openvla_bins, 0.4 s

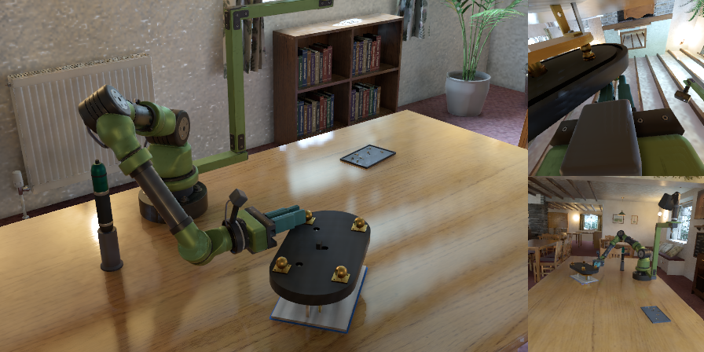R 66 79 1258, 88 -25 41, -47 -33 82, 12. Camera 718, -2 -91 -42

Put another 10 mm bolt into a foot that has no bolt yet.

130 114 124 127 126 129 33
